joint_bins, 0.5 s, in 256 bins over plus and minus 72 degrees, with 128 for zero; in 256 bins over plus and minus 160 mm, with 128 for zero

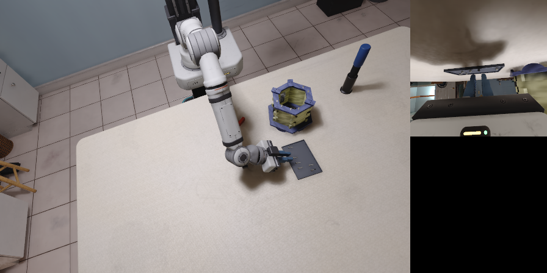R joints -2 57 84 72 62 45, 689 215 34, 5 85 -53, -100 6 -1, 13. Torso joints 419. Base. Camera 1062 -42 937, -53 -2 -85, 23 96 -17

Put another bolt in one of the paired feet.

126 130 126 129 127 128 29 128 128 128 128
